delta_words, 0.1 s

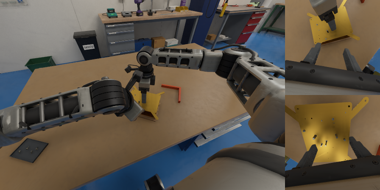R 13 395 400, 0 100 0, 12 0 99, 86. L -33 328 269, 18 81 56, 70 29 -65, 60. Base. Head -25 45. Camera 495, 0 71 71, 100 0 0

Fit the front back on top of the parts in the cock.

R right 1 up 25 near 1 tipaway 0 L right 0 tipaway 0 B500500500 E501500
